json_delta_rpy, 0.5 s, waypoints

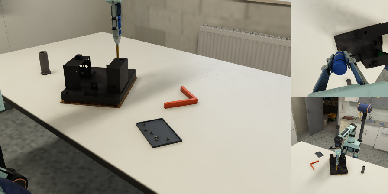R 665 34 217, 0 0 -100, -84 -55 0, 36. Base. Camera -203 -953 514, 66 62 -42, 69 -73 0

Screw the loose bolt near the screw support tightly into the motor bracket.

{"arm": {"position": {"x": 1.7, "y": -2.4, "z": 6.2}, "grip": 0.00}, "base": {"forward": 0.0, "left": -0.2, "turn_left": 0.0}}
